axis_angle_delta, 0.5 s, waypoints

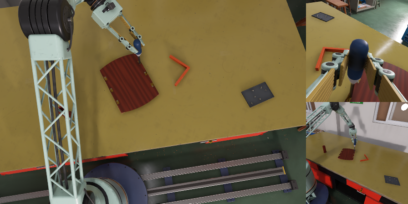R 721 -305 200, -66 -58 -47, -65 76 0, 35. Base. Camera 107 -308 1235, 30 -3 -95, -14 -99 -1

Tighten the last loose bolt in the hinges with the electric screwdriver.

position: 0.0 0.0 -0.2; rotation: -0.65 0.76 0.01 0.1; gripper: 2.6
base: 0.0 0.0 0.0
